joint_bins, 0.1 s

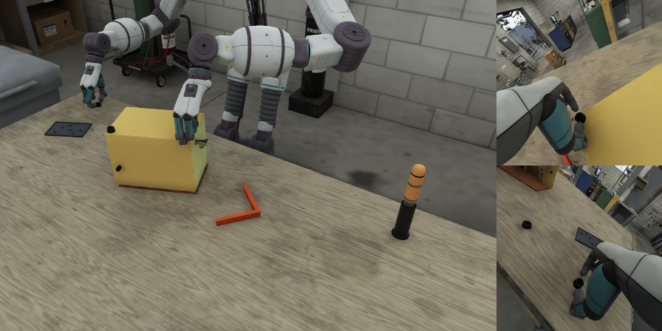R joints -3 36 15 112 46 -60 -12, 494 -461 6, 0 0 -100, 97 23 0, 20, tips 24 30 133, 25 86 135, 9 55 93. L joints 73 45 -64 103 33 -83 70, 769 218 196, 0 0 -100, -95 -32 0, 16, tips 24 -33 133, 25 -84 135, 8 -54 93. Torso joints 523. Base. Camera 1609 871 856, -71 -39 -58, -48 88 0

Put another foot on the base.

128 128 128 127 128 129 127 44 128 128 128 128 128 128 128 128 128 128 128 128 128 128 128 128 35 128 128 128 128 128 128 128 128 128 128 128 128 128
